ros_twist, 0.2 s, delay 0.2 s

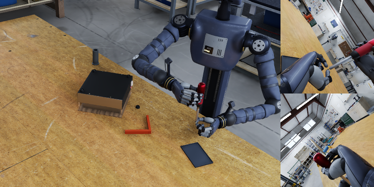R 609 82 314, -23 97 -3, 97 23 4, 23, tips 16 27 124, 22 66 124, 5 63 125, -13 63 121, -28 63 109. L 607 80 150, 44 -88 16, -90 -44 2, 2, tips 18 -34 106, 18 -60 108, 7 -43 75, -10 -40 66, -21 -39 59. Base. Camera 1912 376 1152, -76 -34 -55, -44 89 6

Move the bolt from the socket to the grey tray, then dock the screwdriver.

right_twist: {linear: {x: 0.000, y: 0.000, z: 0.000}, angular: {x: 0.00, y: 0.00, z: 0.00}}
right_gripper: {position: 0.008}
right_thumb: {thumb_x: -0.006, thumb_y: 0.001, thumb_z: -0.005}
right_index: {index_x: 0.000, index_y: 0.000, index_z: 0.000}
right_middle: {middle_x: 0.000, middle_y: 0.000, middle_z: 0.000}
right_ring: {ring_x: 0.000, ring_y: 0.000, ring_z: 0.000}
right_little: {little_x: 0.000, little_y: 0.000, little_z: 0.000}
left_twist: {linear: {x: 0.000, y: 0.000, z: 0.000}, angular: {x: 0.00, y: 0.00, z: 0.00}}
left_gripper: {position: 0.002}
left_thumb: {thumb_x: 0.000, thumb_y: 0.000, thumb_z: 0.000}
left_index: {index_x: 0.000, index_y: 0.000, index_z: 0.000}
left_middle: {middle_x: 0.000, middle_y: 0.000, middle_z: 0.000}
left_ring: {ring_x: 0.000, ring_y: 0.000, ring_z: 0.000}
left_little: {little_x: 0.000, little_y: 0.000, little_z: 0.000}
cmd_vel: {linear: {x: 0.000, y: 0.000}, angular: {z: 0.00}}
